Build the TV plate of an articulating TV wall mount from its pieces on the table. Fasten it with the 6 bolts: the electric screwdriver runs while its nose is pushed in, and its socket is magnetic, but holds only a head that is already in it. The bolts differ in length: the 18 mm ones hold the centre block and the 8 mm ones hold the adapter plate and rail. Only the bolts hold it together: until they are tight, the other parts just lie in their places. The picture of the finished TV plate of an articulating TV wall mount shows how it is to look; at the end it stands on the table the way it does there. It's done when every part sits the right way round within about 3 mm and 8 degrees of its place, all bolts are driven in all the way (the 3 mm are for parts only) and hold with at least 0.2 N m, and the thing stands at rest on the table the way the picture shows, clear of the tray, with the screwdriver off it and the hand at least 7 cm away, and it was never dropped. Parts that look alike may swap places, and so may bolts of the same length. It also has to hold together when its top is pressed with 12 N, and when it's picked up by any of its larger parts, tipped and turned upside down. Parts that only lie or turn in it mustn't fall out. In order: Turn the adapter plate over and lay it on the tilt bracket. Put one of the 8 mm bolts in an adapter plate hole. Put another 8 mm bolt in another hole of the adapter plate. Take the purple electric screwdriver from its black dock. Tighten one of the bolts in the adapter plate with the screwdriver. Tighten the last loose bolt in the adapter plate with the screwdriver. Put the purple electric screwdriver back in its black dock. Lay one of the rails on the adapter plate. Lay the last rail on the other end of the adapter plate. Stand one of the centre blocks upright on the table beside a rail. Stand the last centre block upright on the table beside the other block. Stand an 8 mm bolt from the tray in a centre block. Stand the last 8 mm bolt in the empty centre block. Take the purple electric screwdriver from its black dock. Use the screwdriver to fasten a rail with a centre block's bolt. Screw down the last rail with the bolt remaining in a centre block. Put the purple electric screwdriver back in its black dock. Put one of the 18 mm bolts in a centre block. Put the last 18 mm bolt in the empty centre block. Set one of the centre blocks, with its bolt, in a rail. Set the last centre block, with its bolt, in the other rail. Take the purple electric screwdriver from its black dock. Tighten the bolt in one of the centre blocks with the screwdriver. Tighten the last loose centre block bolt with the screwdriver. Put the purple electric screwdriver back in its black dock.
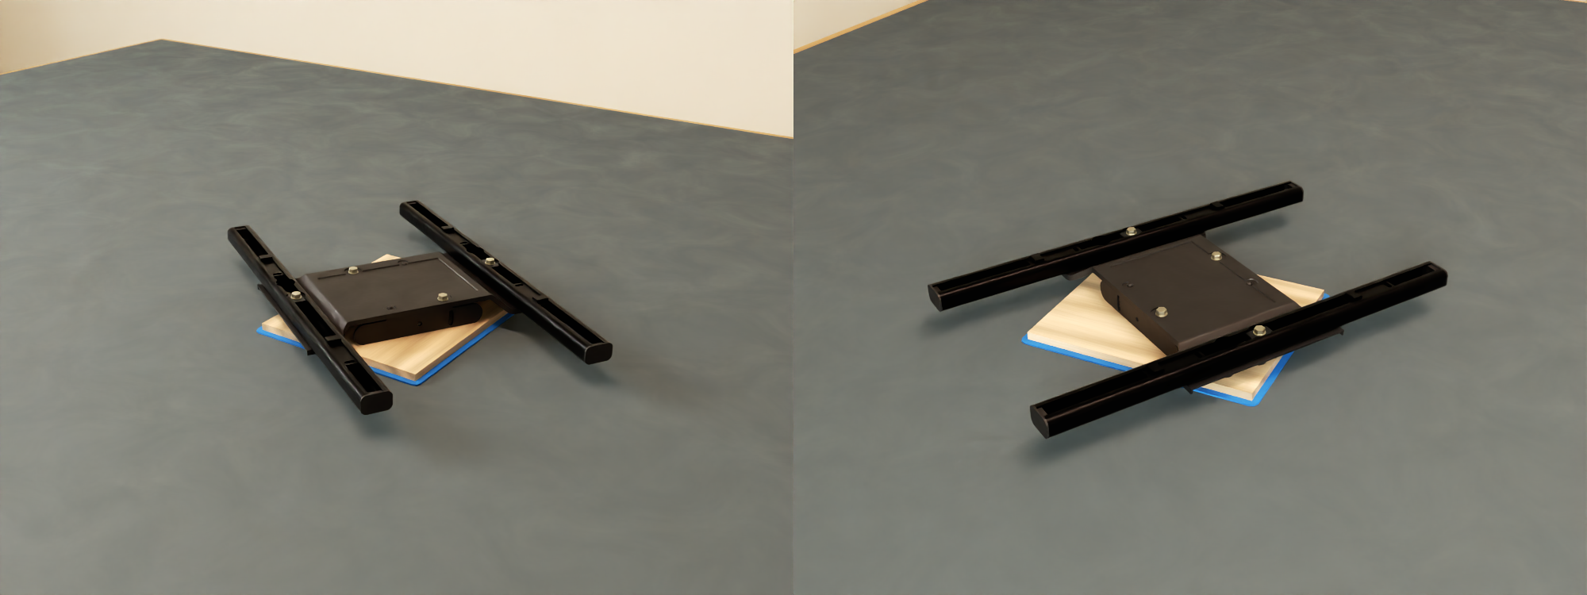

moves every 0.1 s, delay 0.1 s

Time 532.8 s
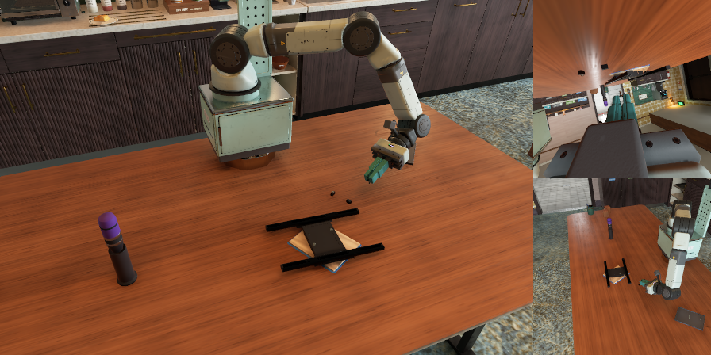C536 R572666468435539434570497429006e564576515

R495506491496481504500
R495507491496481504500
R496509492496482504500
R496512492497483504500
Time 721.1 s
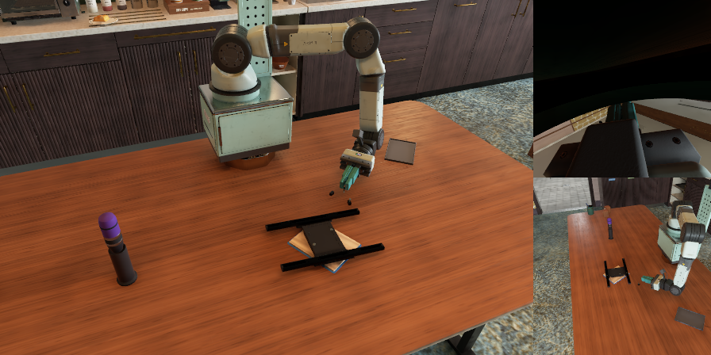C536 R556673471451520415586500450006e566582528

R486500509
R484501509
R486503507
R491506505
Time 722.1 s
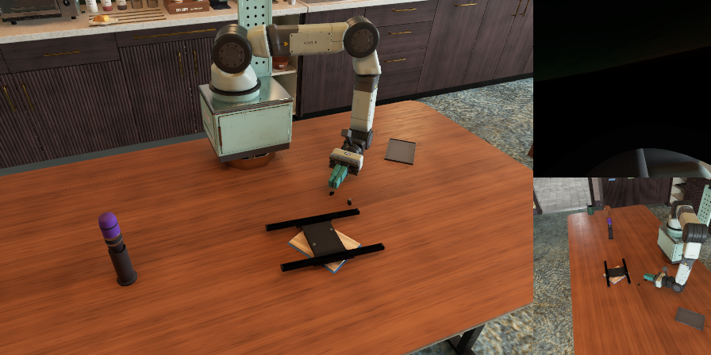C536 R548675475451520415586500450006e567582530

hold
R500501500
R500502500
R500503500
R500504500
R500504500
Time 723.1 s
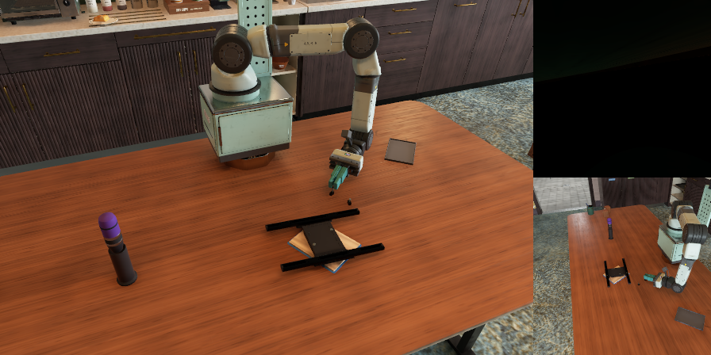C536 R548676475451520415586500450006e567583530

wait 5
R500501500
hold
R501501500
hold
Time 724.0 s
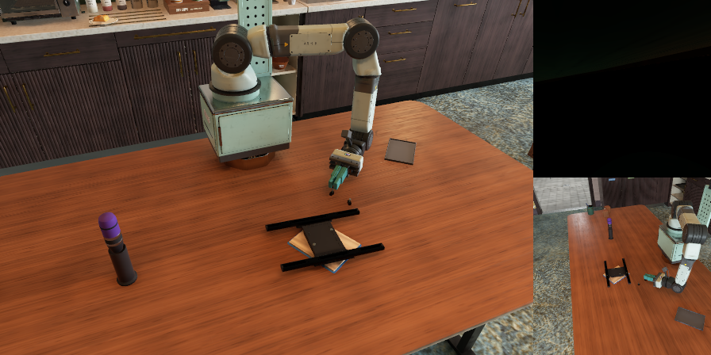C536 R548676475451519415586500450006e567583530

R501502501
R500501501
R499501501
R499501501
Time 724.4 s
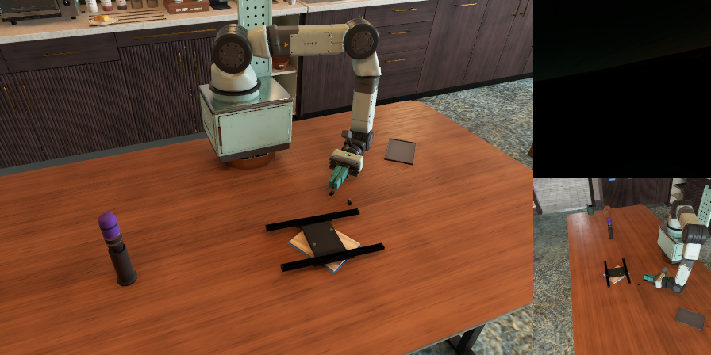C536 R548676475451519415586500450006e567584530

R499502501
R499501500
hold
R499502499
R499501499
R500501499
hold
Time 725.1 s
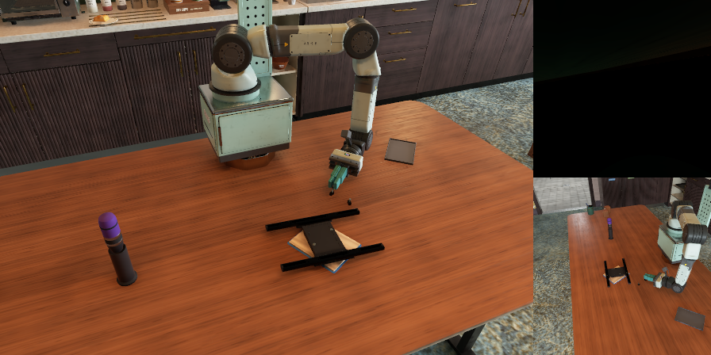C536 R548676475451519415586500450006e567583530

R501501499
R501501499
R501501500
hold
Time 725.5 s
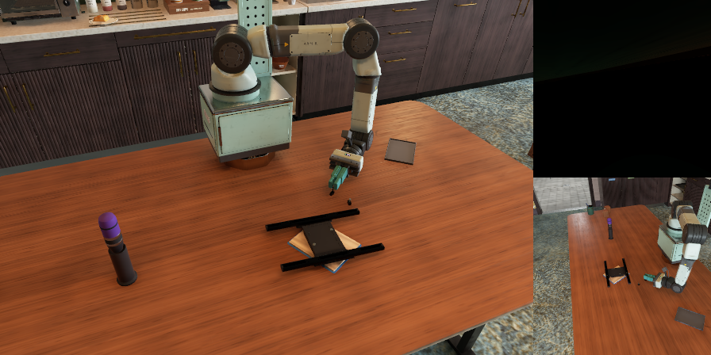C536 R548676475451519415586500450006e567584530

R500501501
hold
R499502501
hold
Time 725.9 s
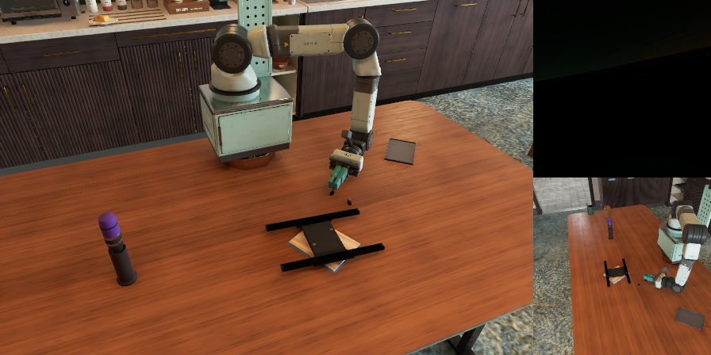C536 R548676475451519415586500450006e567584530

hold
R500501500
hold
hold
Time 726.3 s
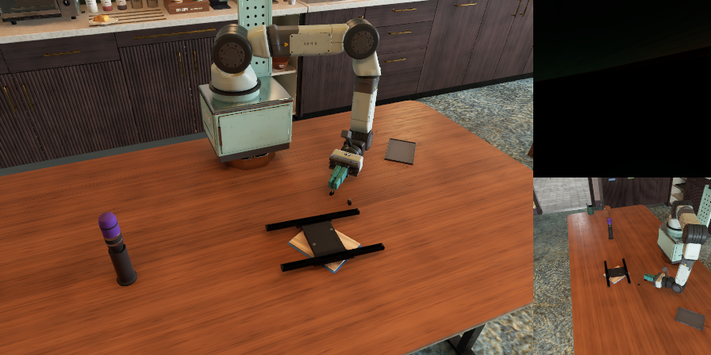C536 R548676475451519415586500450006e567584530

Re500502509
hold
hold
hold
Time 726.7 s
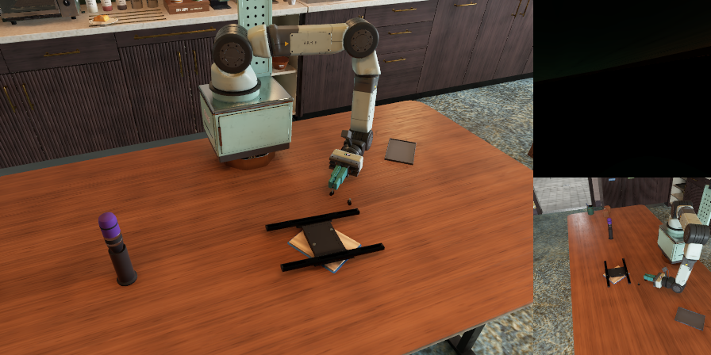C536 R548676475451519415586500450006e567584533

hold
R501502500
R502501500
R502501501
hold
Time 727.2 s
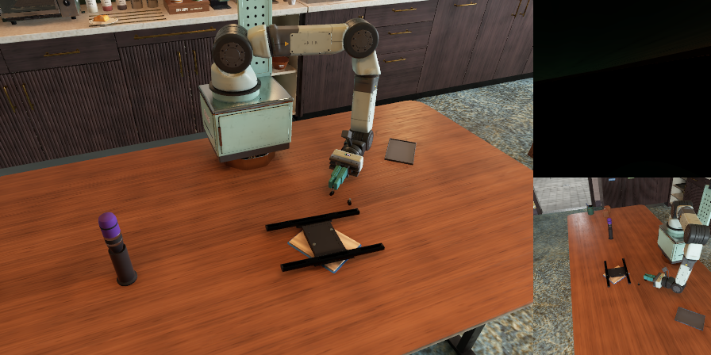C536 R548676475450519415586500450006e567584533

R501502503
R500502502
R499502502
R499501501
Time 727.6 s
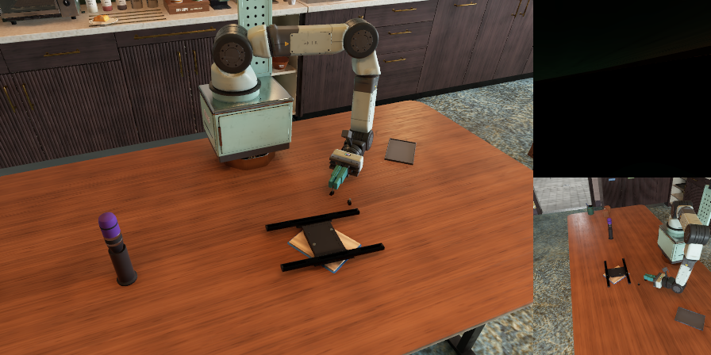C536 R548676475450519415586500450006e567584533

R499501501
R499501500
R499501499
R499501498
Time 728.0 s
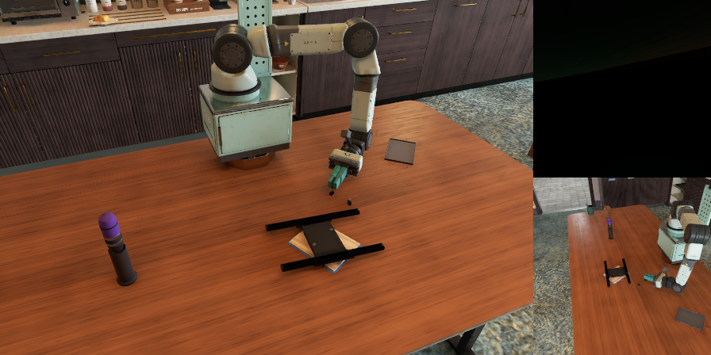C536 R548676475451519415587500450006e567584533

R500501497
hold
R502500499
R502501500
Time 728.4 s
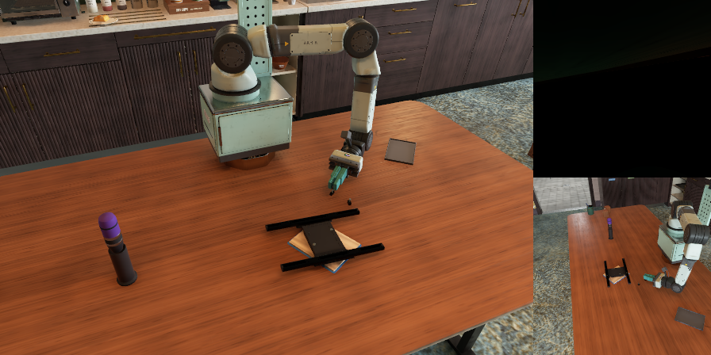C536 R548676474451520415586500450006e567584532

R502501501
R501502501
R501502502
R500501502
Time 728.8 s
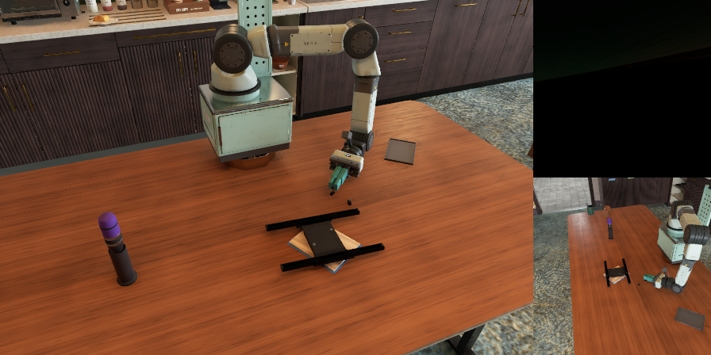C536 R548676475450519415586500450006e567584532

R499500501
R499500500
hold
hold
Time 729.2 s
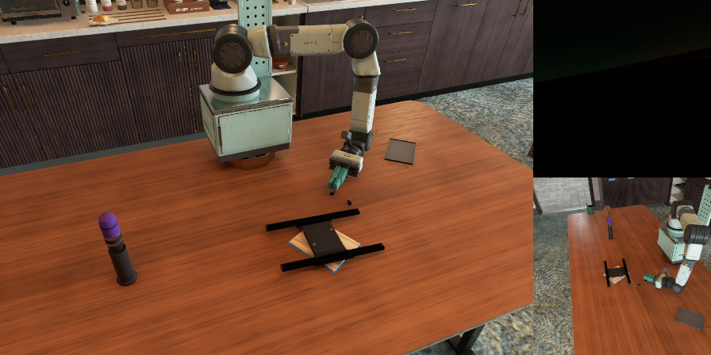C536 R548677475451520415586500450006e567584533

hold
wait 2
Re500502504
hold
R500501500
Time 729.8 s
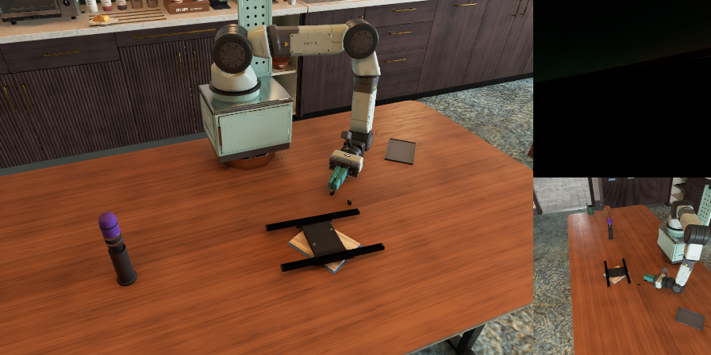C536 R548677475451520415586500450006e567584533

hold
R500502500
hold
hold
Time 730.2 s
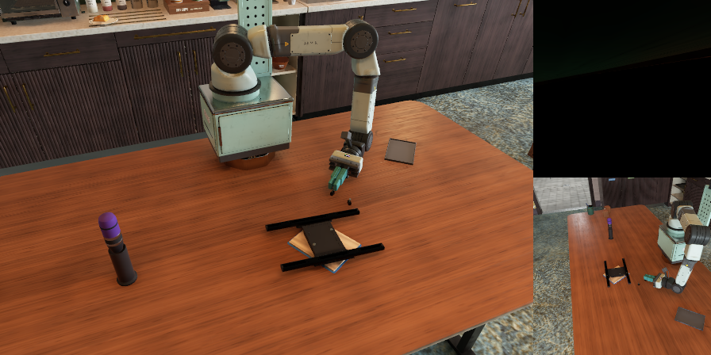C536 R548677475451520415586500450006e567585534

hold
hold
hold
hold
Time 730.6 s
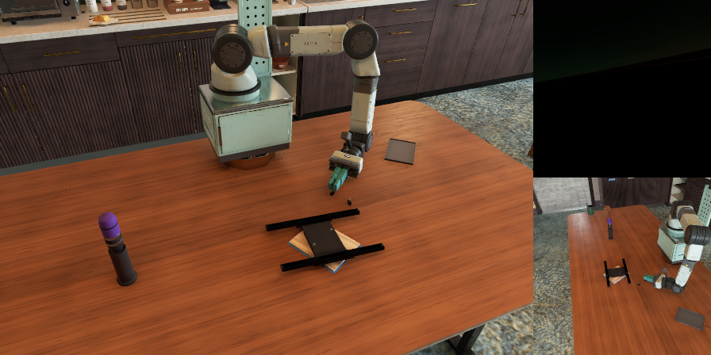C536 R548677475451520415586500450006e567585534

R500500500500500500514
R500500500500500500508
hold
hold
hold
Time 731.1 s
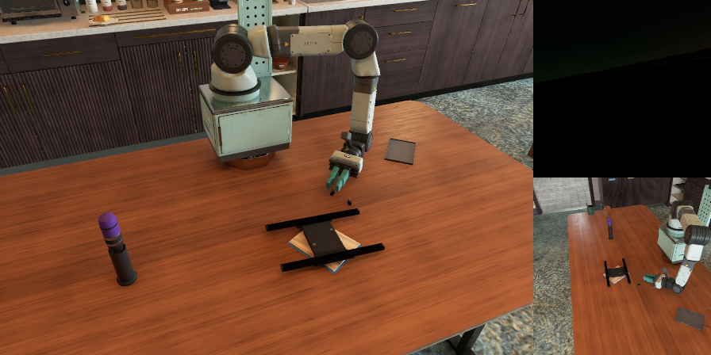C536 R548677475451520415586500450014e567585534

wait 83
R500499500
R500493500
R500486500501500499504
R499485499505501496500
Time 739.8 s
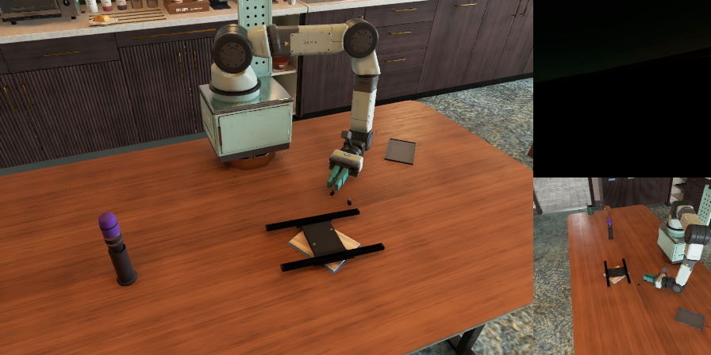C536 R548675475451520415586500450014e567584534

R499489499510502493503
R499495499514502491500
R499498500516503490500
R499501500516503489500
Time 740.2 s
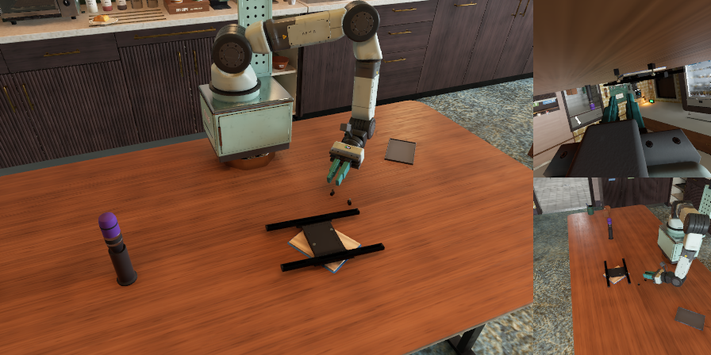C536 R548672475452537421585499448017e565571530

R499502500516503489503
R499501500516503490500
R500500500516503489505
R501501501516502489500
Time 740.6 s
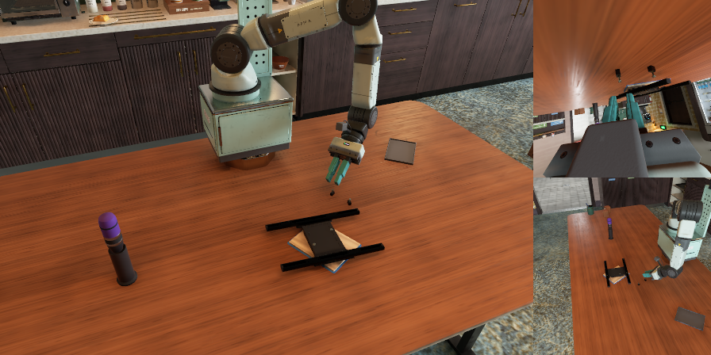C536 R548672475456561434583499444022e560557520

R500501501516502489500
R500500501516503489500
R501499501516503488503
R501499501516502488500
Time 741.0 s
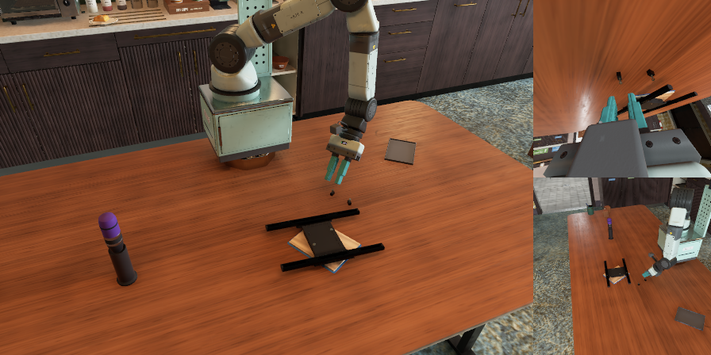C536 R548672475466581452581499441025e553546510

R501499501516503488500
R501499501516503488500
R501499502515503488503
R501498501515502488500
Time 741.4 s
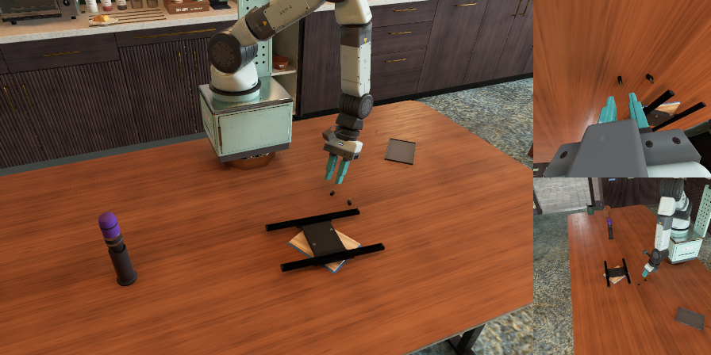C536 R548672476479594472578499438028e543538499

R501498501515502488500
R501501501515503488500
R501505502514503489500
R501509501510502493500
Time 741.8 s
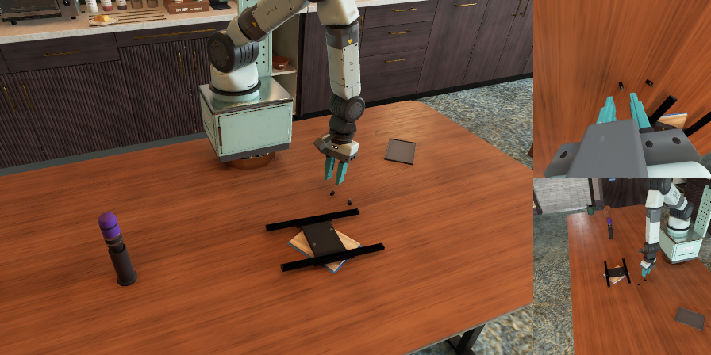C536 R549672476495600493576499435028e531534485

R501512501505500496505
R500510500
hold
R500501500500500500497
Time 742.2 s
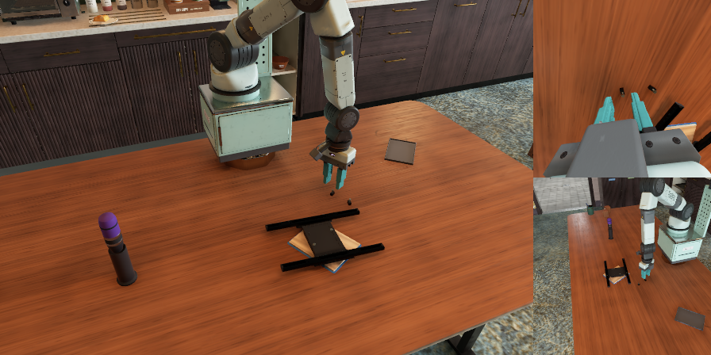C536 R549676476500600500575500434033e527538477

hold
R500500500
hold
hold
hold
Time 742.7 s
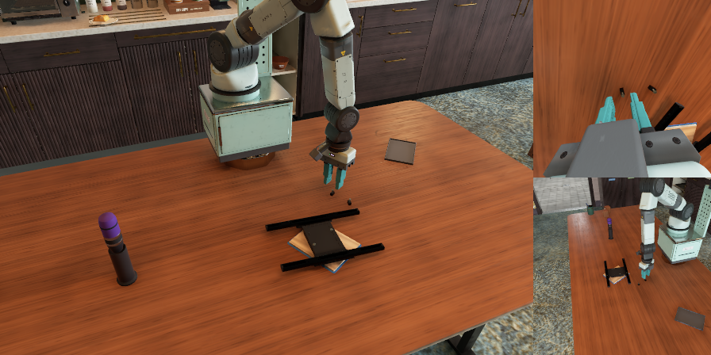C536 R549676476500600500575500434030e527538477

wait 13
R500501500500500500491
R501505500500499500500
R501511500500497500490
R500514500500497500500
R500515501500498500500
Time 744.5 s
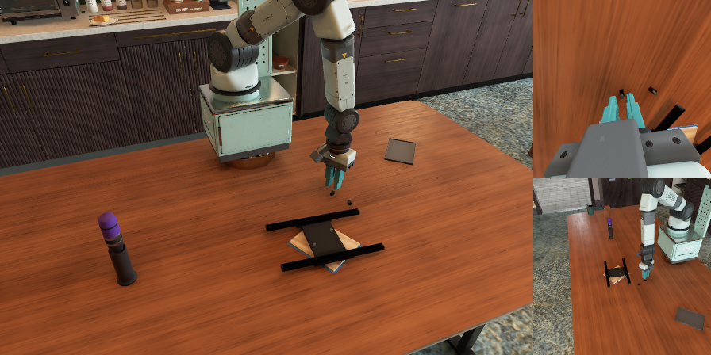C536 R549678476500600500576500436018e529540477

R500514500
R501511500
R500507500
hold
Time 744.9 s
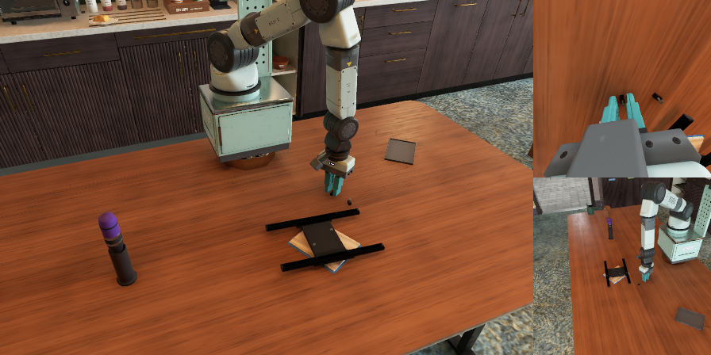C536 R549683477500600500578500437018e534544479

hold
hold
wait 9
R500500500500499500482
hold
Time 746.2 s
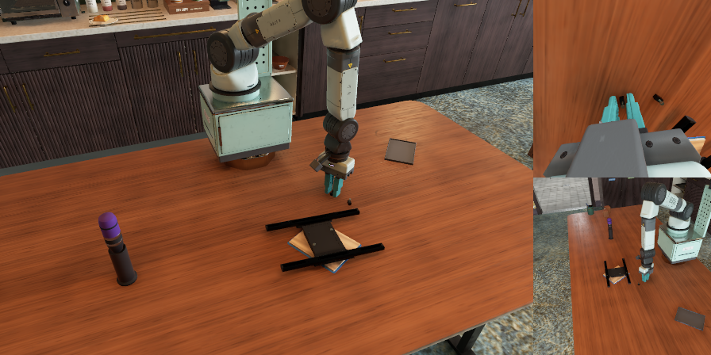C536 R549684476500600500578500437018e535545479

R500500500500500500500
hold
hold
hold
hold
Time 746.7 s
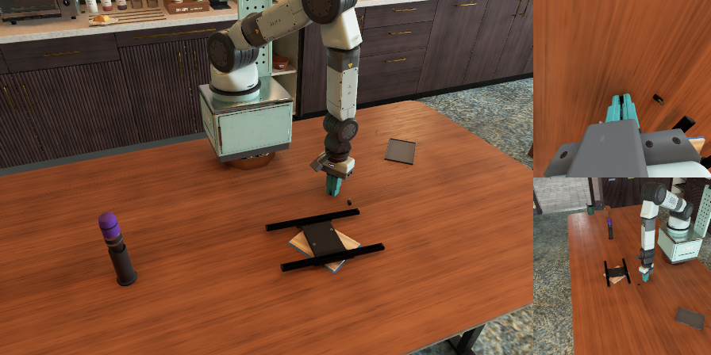C536 R549684476500600500578500437007e535545479

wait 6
R500499500
R500493499
R500486499
R496482492500504500500
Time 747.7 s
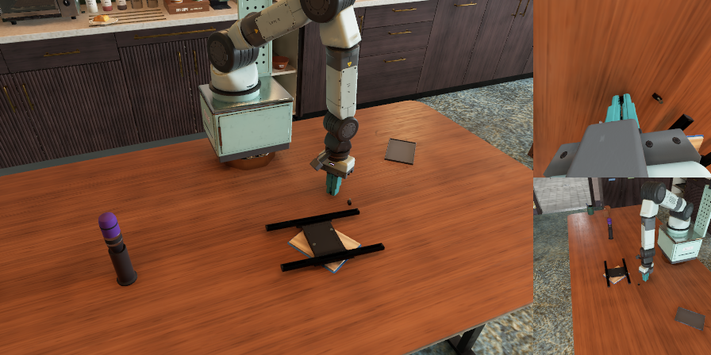C536 R549682476500600500578500437007e534544479

R490482483500510500500
R484483472500515500500
R481487467500518500500
R479489464500520500500
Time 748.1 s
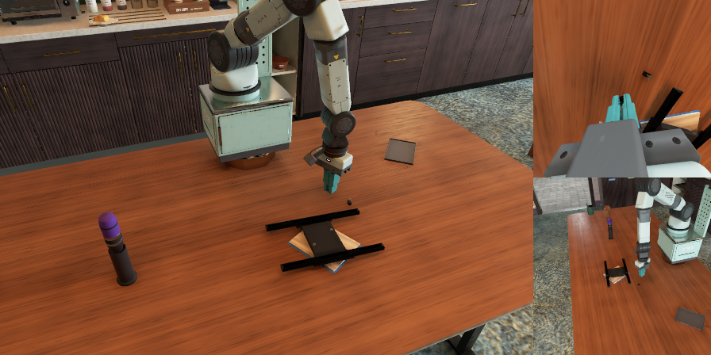C536 R545675468500600499567499426007e523539473

R479490463500520500500
R480489462500519500500
R480489462500519500500
R481492466500518500500
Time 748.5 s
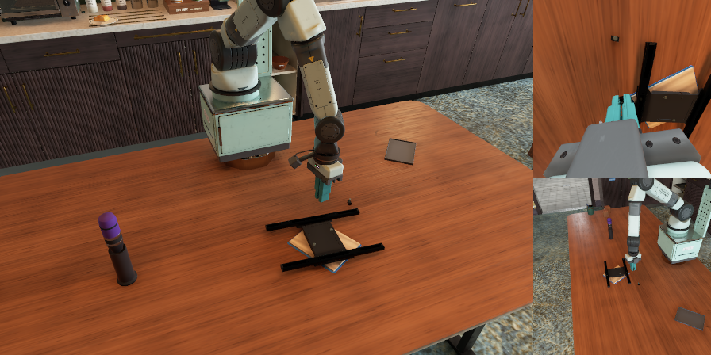C536 R536671453500600500544500410007e508537465

R485497472500516500500
R490505482500510500500
R495511491500505500500
R499510499
